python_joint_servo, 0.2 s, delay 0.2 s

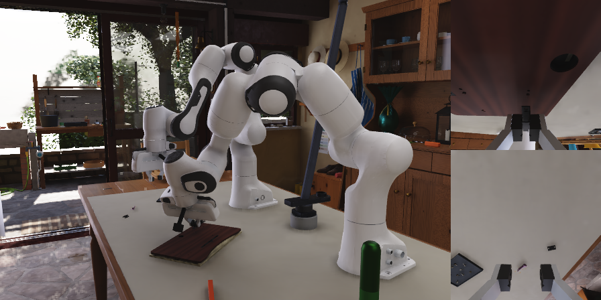R joints 2 -6 1 154 0 32 72, 470 -343 170, 1 0 -100, 94 35 1, 29. L joints 1 44 44 122 -8 30 85, 408 -80 51, -33 -28 -90, 66 -75 -1, 7. Camera 863 1145 487, -42 -90 -14, -90 43 -1
right.servo_j([0.031, -0.111, 0.012, 2.689, 0.005, 0.563, 1.251])
right.gripper.move(0.029)
left.servo_j([0.011, 0.765, 0.774, 2.133, -0.131, 0.517, 1.491])
left.gripper.move(0.007)

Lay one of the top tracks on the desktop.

left.servo_j([0.021, 0.790, 0.762, 2.115, -0.149, 0.521, 1.461])
left.gripper.move(0.005)
